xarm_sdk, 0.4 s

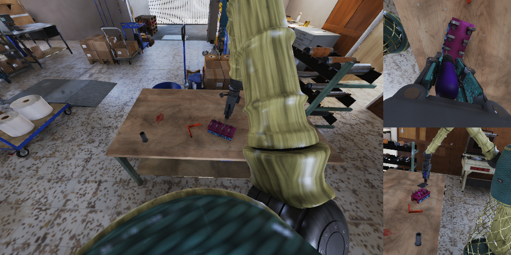R 625 -587 1035, 1 1 -100, 57 -82 0, 29. Base. Head -27 47. Camera 122 -37 1618, 61 -31 -73, -45 -89 0
arm.set_servo_cartesian([625.1, -586.5, 1035.3, -179.8, -0.5, 35.0])
arm.set_gripper_position(222)
base.move(0.0, 0.0, 0.0)
head.move(-27.0, 46.9)

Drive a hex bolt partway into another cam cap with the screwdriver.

arm.set_servo_cartesian([628.3, -586.9, 1036.2, -179.9, -0.5, 35.0])
arm.set_gripper_position(111)
